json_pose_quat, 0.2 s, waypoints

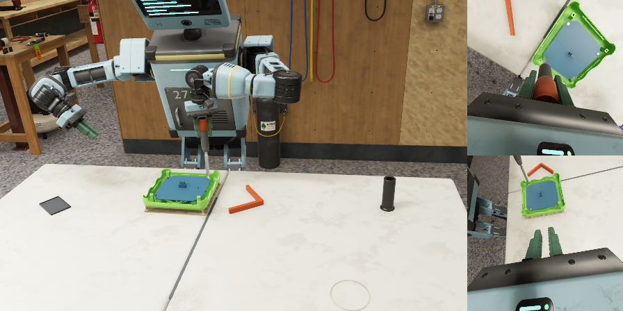R 395 -327 261, 1 73 -68, 100 -1 0, 14. L 325 64 238, 2 1 -100, 34 -94 0, 35. Base. Camera 1838 442 868, -89 -16 -42, -15 99 -7
{"right": {"position": [0.395, -0.327, 0.261], "rotation": [0.279, -0.651, -0.647, -0.283], "gripper": 0.014}, "left": {"position": [0.325, 0.064, 0.238], "rotation": [0.002, -0.985, -0.174, -0.009], "gripper": 0.035}, "base": [0.000, 0.000, 0.000]}

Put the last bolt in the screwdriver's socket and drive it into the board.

{"right": {"position": [0.394, -0.327, 0.262]}, "left": {"position": [0.325, 0.064, 0.234], "gripper": 0.000}}
